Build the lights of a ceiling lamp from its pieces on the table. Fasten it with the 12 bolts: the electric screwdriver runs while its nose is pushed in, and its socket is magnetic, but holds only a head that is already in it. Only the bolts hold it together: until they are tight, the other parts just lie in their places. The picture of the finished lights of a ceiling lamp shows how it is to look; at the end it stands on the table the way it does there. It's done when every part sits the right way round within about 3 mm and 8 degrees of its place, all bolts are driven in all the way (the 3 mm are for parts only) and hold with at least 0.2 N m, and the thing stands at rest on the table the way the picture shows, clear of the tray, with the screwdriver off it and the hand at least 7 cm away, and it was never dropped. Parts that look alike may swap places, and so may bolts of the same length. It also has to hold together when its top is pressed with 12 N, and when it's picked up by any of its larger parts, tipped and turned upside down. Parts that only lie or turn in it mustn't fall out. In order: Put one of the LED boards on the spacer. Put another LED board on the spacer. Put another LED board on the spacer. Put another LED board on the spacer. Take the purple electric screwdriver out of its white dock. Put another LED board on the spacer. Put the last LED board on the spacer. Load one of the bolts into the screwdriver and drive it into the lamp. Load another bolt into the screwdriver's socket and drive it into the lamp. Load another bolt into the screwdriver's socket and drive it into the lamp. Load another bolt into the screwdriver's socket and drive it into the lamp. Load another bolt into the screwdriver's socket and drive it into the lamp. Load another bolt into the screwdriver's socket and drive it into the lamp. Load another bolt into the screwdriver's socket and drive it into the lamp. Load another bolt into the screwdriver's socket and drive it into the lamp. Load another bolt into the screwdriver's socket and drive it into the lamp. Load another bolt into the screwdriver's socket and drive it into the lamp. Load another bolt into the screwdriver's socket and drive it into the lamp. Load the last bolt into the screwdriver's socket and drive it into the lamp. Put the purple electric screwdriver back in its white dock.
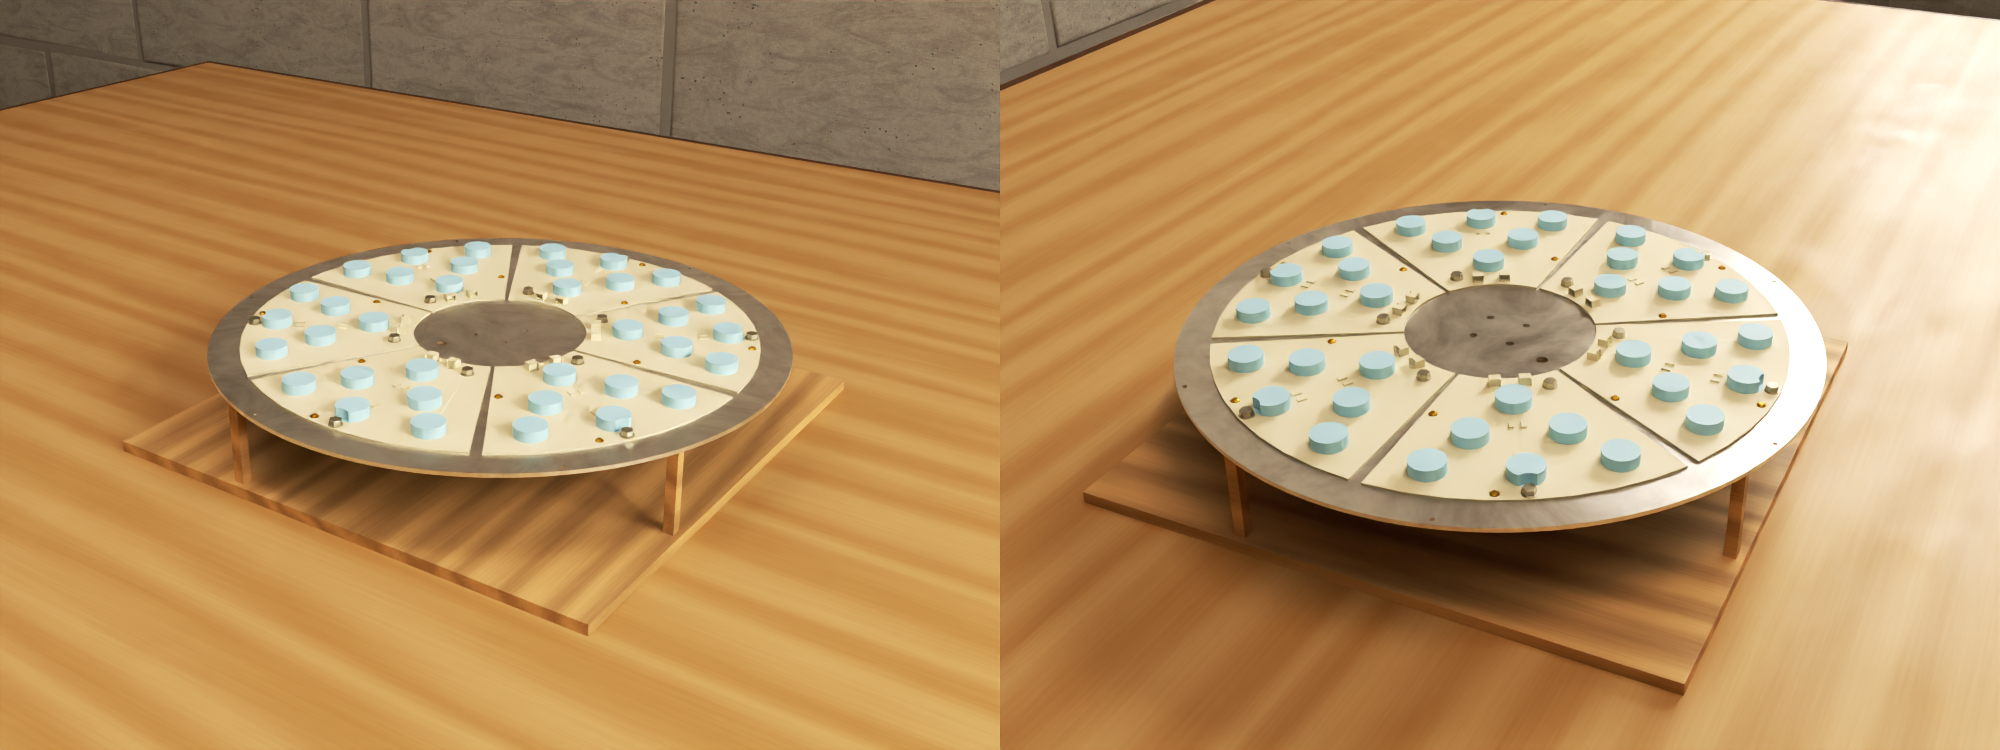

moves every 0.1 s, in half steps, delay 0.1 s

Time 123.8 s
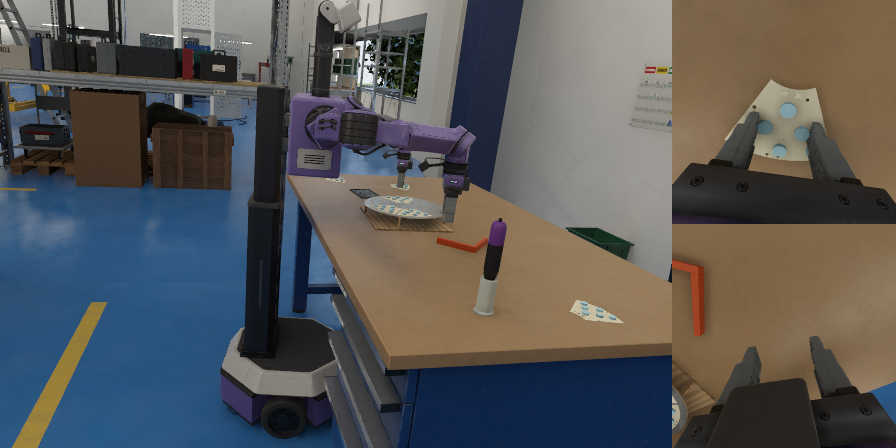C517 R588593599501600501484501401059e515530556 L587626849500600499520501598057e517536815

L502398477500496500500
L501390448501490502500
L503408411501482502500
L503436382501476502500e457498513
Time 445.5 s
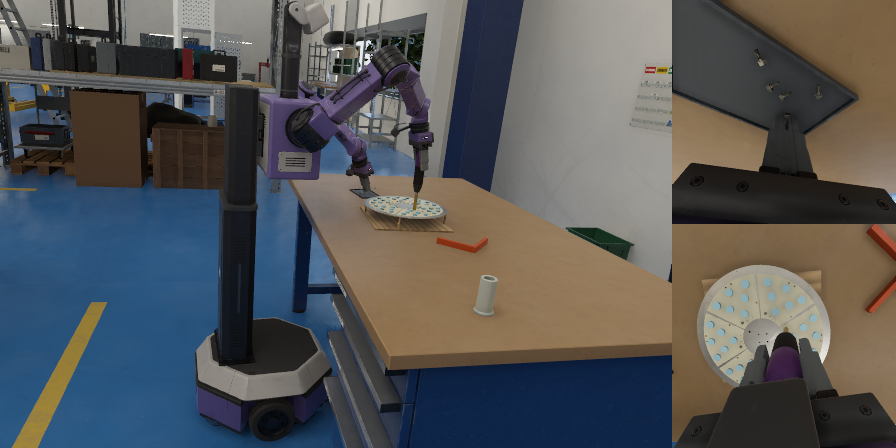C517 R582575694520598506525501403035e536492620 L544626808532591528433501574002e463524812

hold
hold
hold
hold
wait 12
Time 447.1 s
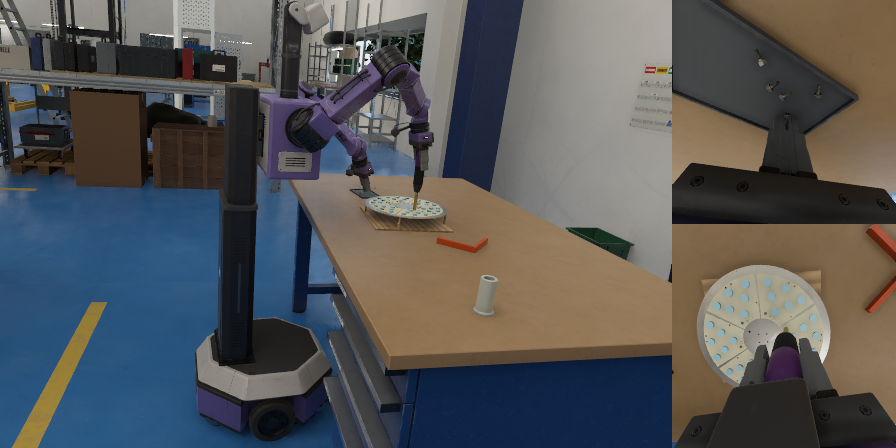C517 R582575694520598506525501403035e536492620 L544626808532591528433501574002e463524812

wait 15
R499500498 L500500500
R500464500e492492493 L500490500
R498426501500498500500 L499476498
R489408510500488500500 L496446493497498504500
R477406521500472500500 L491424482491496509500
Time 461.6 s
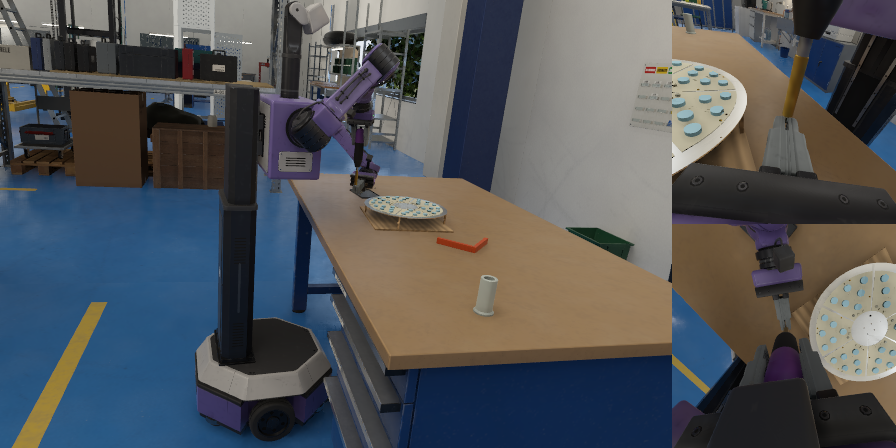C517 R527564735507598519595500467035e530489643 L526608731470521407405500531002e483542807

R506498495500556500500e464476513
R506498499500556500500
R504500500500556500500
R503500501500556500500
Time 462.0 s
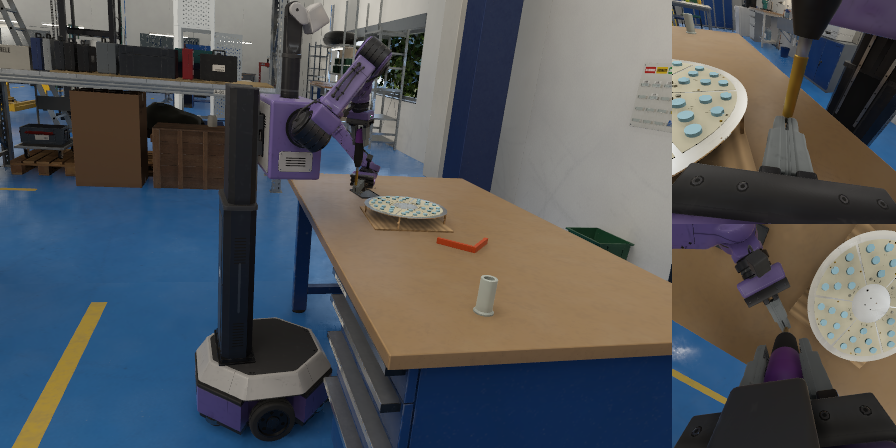C517 R528564734512598517581500441035e525485645 L526608731470521407405500530002e483542807

R499498498499556498500
R498498496499556498500
R499498494499556498500
R501498493500556500500e461488520
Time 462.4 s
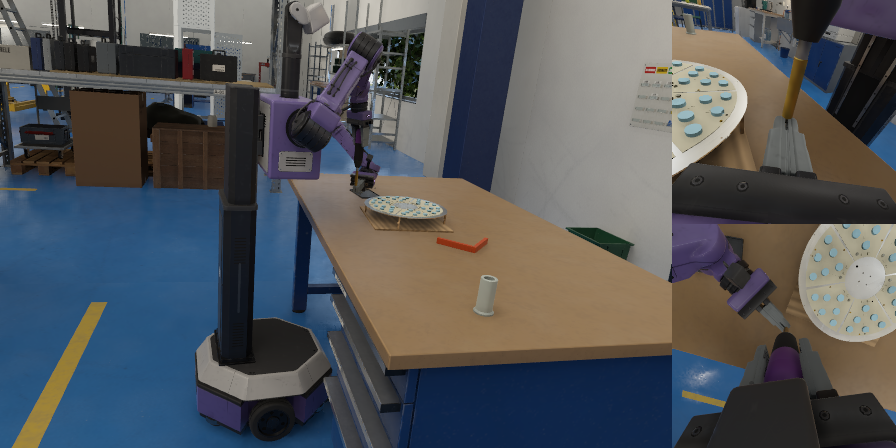C517 R528564734517598511558500418035e516481649 L526608731470521407405500531001e483542807

R502498495500556500500
R502498495500556500500e482500518
R500498496500552500500
R501498497500532500500e502504508
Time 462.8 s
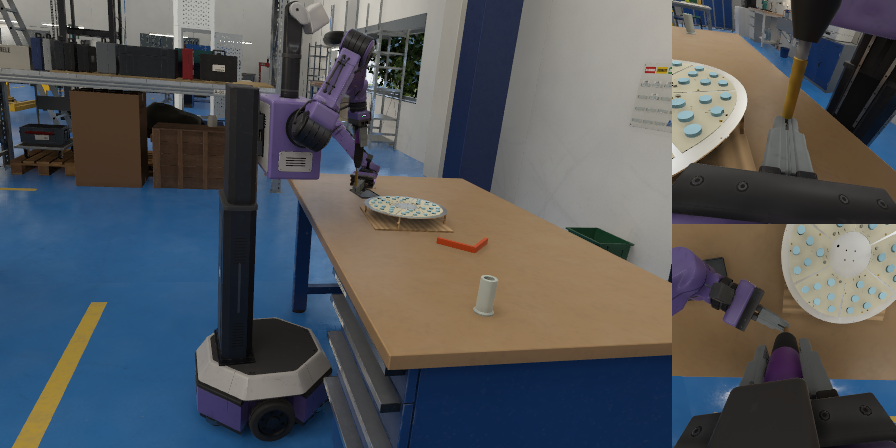C517 R529564733519598507535500406035e512480651 L526608731470521407405500531002e483542807

R499498498500510500500
R499498498500496500500
hold
hold
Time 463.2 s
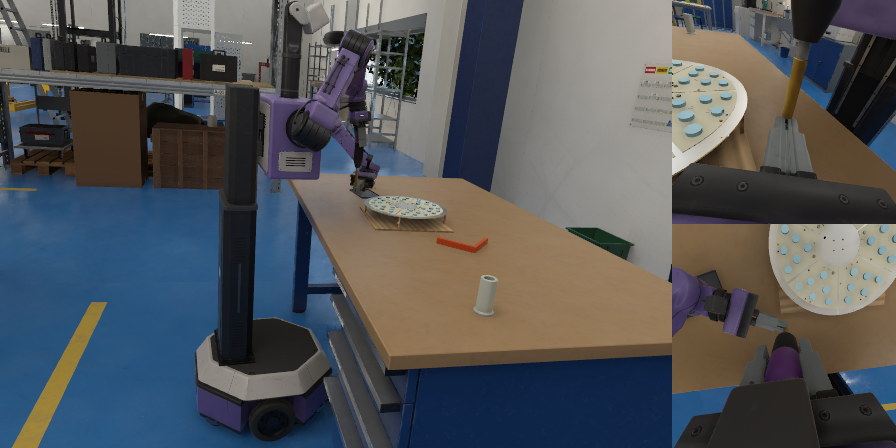C517 R529565733520598505523500403035e512480652 L526608731470521407405500531001e483542807

R499498498498498501500
hold
hold
hold
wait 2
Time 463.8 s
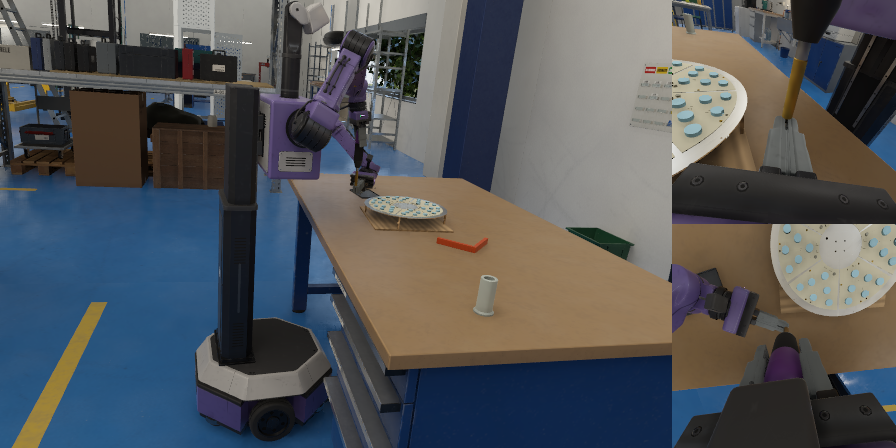C517 R529565733520598505525500403035e513481652 L526608731470521407405500531001e483542807

hold
hold
hold
hold
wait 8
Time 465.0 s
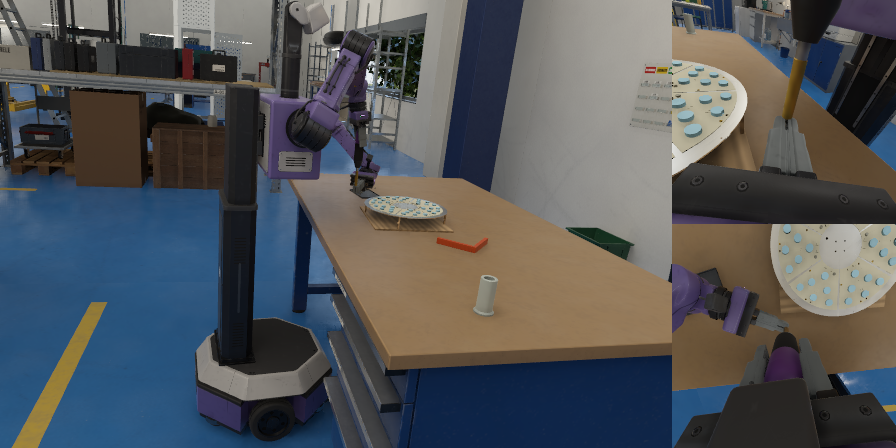C517 R529565733520598505525500403035e513481652 L526608731470521407405500531001e483542807

hold
hold
hold
hold
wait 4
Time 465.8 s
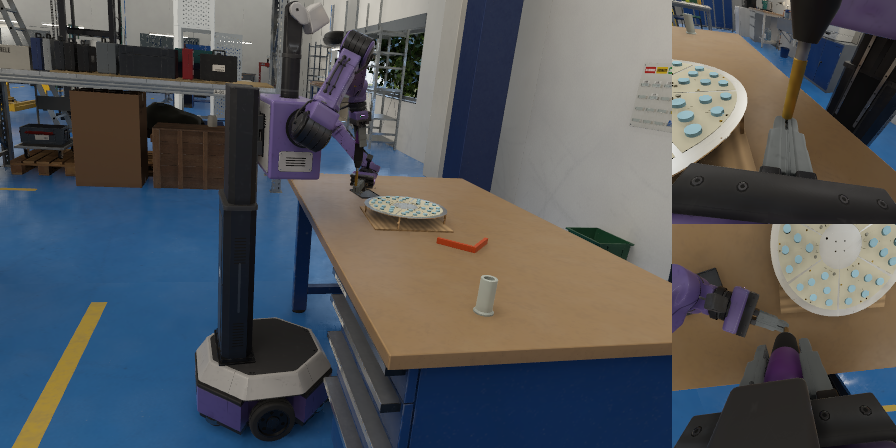C517 R529565733520598505525500403035e513481652 L526608731470521407405500531001e483542807

hold
hold
hold
hold
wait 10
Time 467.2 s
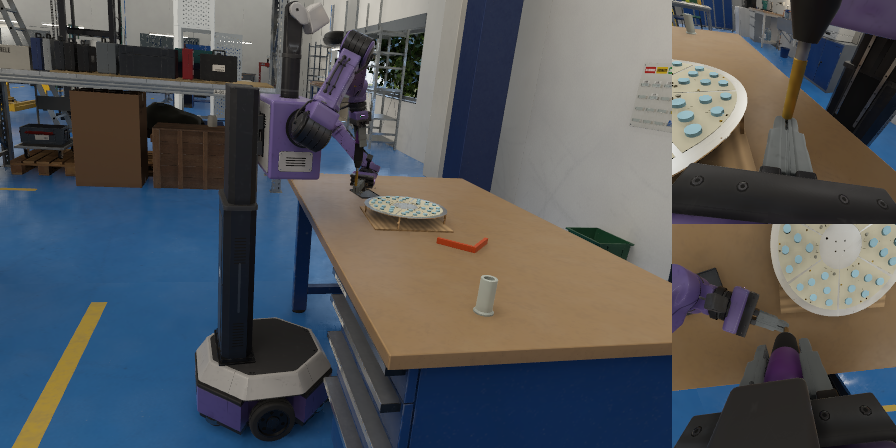C517 R529565733520598505525500403035e513481652 L526608731470521407405500531001e483542807

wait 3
L500502500500500500514
L500502500500500500509
hold
L499500498
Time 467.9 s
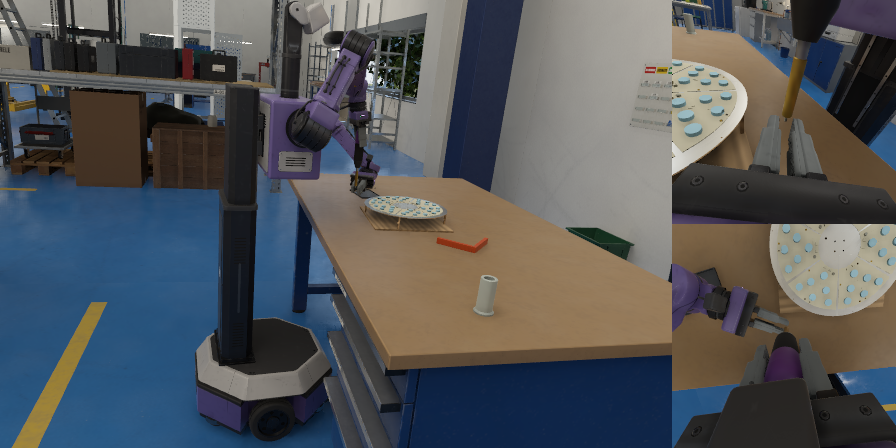C517 R529565733519598504525499403035e513481652 L526608731470521407405500531010e484542807

L500498500
L503500510
R500494500 L506502526502502499500
R502486499 L511508553512508496503e500496500
R507480492 L514512578524516490500
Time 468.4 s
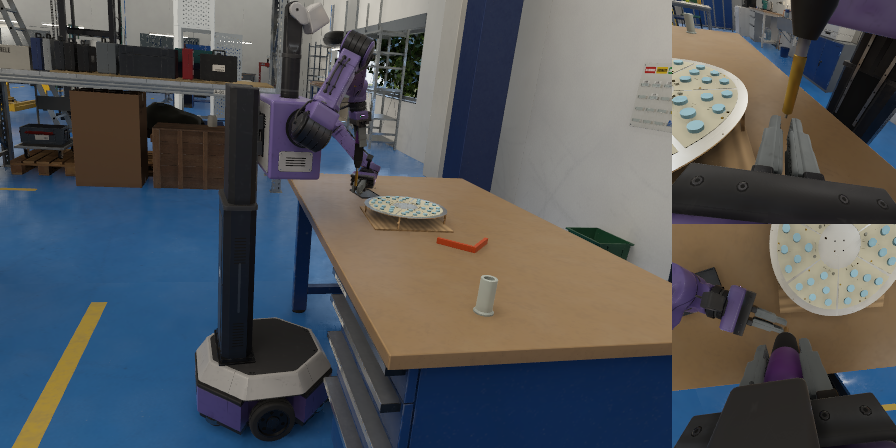C517 R529565733519598504525499403035e513481652 L527608733470522407405500531010e483542807

R529482472 L513516601542530481495
R552490447 L507518617558542473500
R579502422e537494432 L506518624567552464500
R596508405 L509518630571554458500e500434491
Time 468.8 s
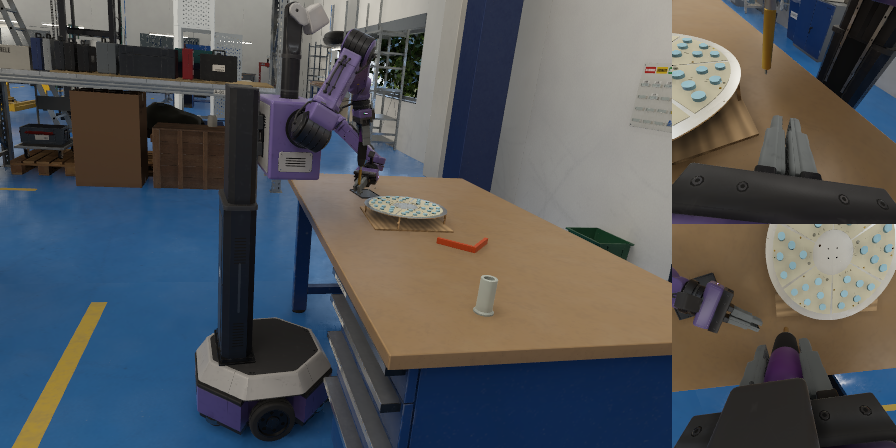C517 R535563728519598505525500403035e515480646 L528611750459547422412501547007e485536806

R604512396 L513516632570556452500
R604512392500500500500 L515514636567556446500
R604510392e541510408 L515510636563558439500e454450514
R603510393 L518508634559558435500
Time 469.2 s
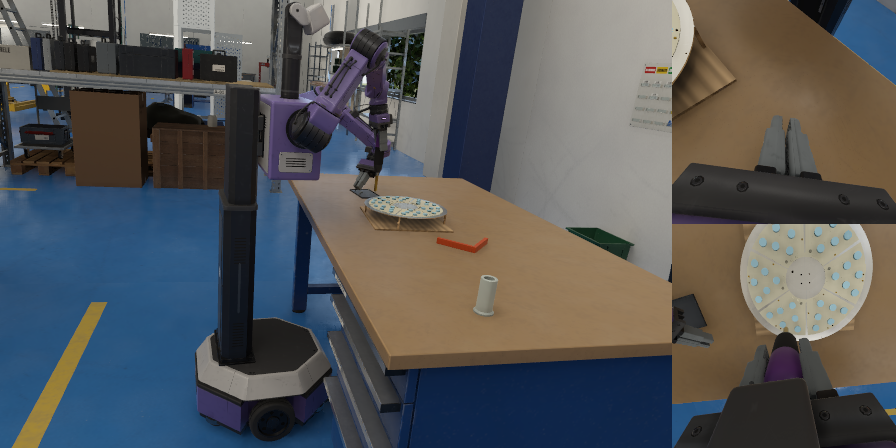C517 R549564714519598505525500403035e520480636 L529614767457576452427502568007e484529805

R600510396 L523506634554558430500
R593512404e533522423 L530508631549556428500e406498536
R569524427 L531518619542552432500
R542534454 L525530599533546441500
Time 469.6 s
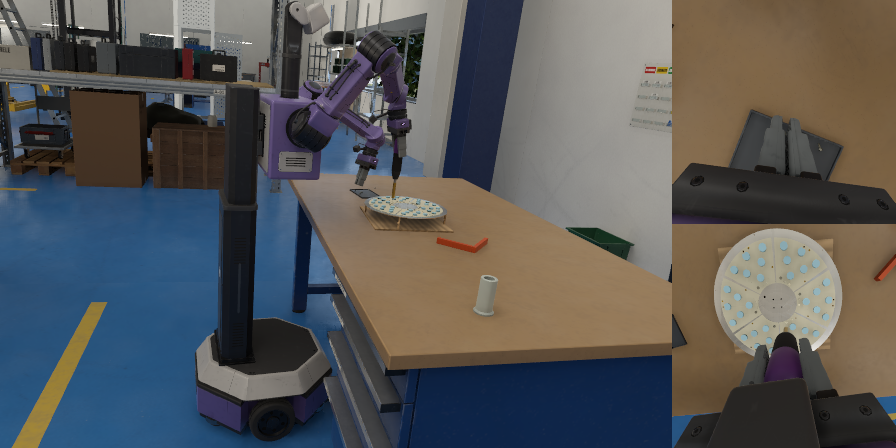C517 R564566699519598505525500403035e526483623 L532616787479597486450502586007e473524809

R521534479 L517536565521532458500
R507526492 L509538536512520474500
R503514496 L503528514
R501508497
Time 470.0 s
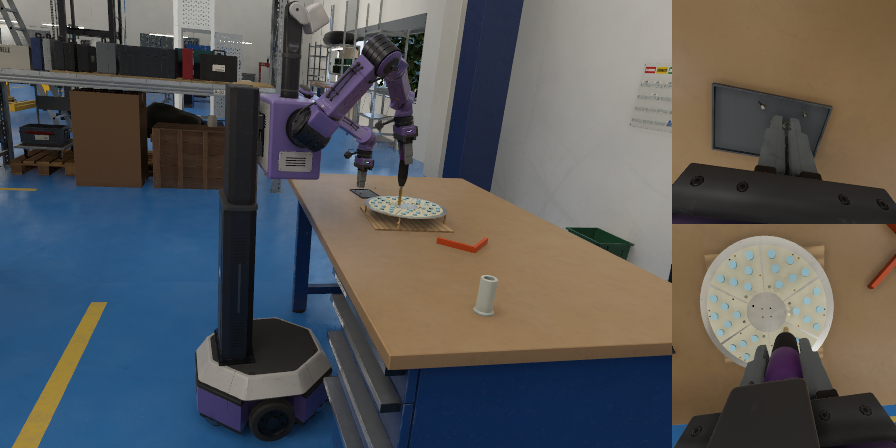C517 R568572695520598505525500403035e529485620 L535622798500600499465501594007e462529813

R499504498
hold
hold
hold
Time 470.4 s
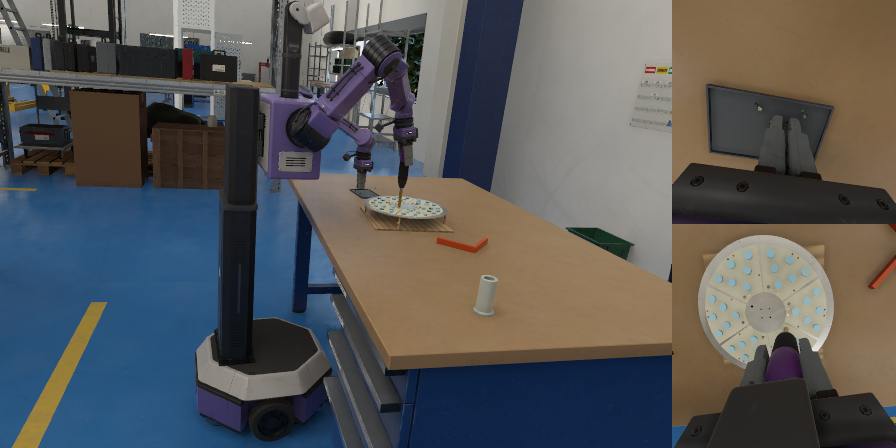C517 R568572695520598505525500403035e529485620 L535623798501600499466501594007e462529813

hold
hold
hold
hold
hold
hold
hold
hold
hold
hold
hold
L500500500
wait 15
L500502500500500500493
R496498502 L500506500
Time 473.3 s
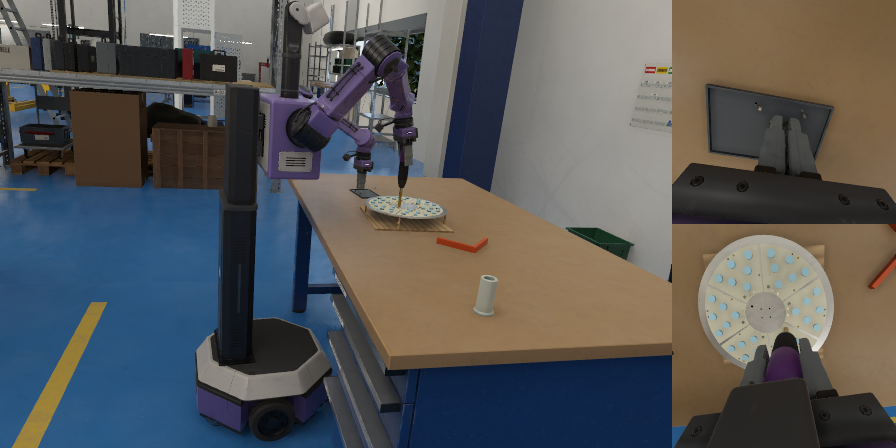C517 R568572695520598505525500403035e529485620 L535623798501600499466501594007e462529813

R496500504 L501512497
L501516497
R496500506 L499518498
L499514498
